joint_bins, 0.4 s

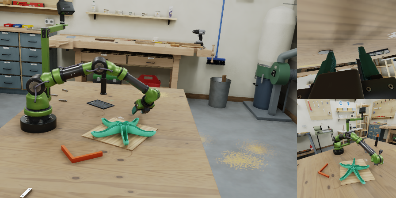R joints -7 65 6 58 13 94 28, 484 238 33, -35 66 -67, -88 -47 0, 50. Camera 527 -1404 626, 1 95 -30, 100 2 7

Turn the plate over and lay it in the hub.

125 108 123 170 193 56 171 135
